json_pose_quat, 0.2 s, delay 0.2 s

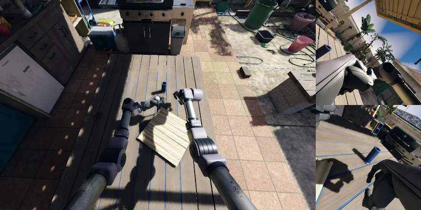R 696 -157 822, 0 1 -100, 89 46 0, 5, tips 15 32 108, 22 61 109, 5 44 74, -11 40 66, -27 38 59. L 587 -55 961, -39 -91 11, -92 38 -8, 0, tips 35 -63 103, 21 -37 69, 5 -36 68, -11 -32 63, -26 -33 57. Base. Head 0 60. Camera 227 0 1564, 50 0 -87, 0 -100 0
{"right": {"position": [0.696, -0.157, 0.822], "rotation": [0.003, -0.519, -0.855, -0.004], "gripper": 0.005, "thumb": [0.015, 0.032, 0.108], "index": [0.022, 0.061, 0.109], "middle": [0.005, 0.044, 0.074], "ring": [-0.011, 0.040, 0.066], "little": [-0.027, 0.038, 0.059]}, "left": {"position": [0.587, -0.055, 0.961], "rotation": [0.605, 0.346, -0.571, 0.435], "gripper": 0.000, "thumb": [0.035, -0.063, 0.103], "index": [0.021, -0.037, 0.069], "middle": [0.005, -0.036, 0.068], "ring": [-0.011, -0.032, 0.063], "little": [-0.026, -0.033, 0.057]}, "base": [0.000, 0.000, 0.000], "head": [-0.002, 1.048]}

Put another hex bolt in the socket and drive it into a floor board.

{"right": {"middle": [0.005, 0.043, 0.074]}, "left": {"position": [0.585, -0.055, 0.953], "rotation": [0.604, 0.347, -0.572, 0.434], "thumb": [0.034, -0.065, 0.102], "index": [0.018, -0.045, 0.056], "middle": [0.010, -0.043, 0.058], "ring": [-0.008, -0.044, 0.055], "little": [-0.025, -0.042, 0.049]}}
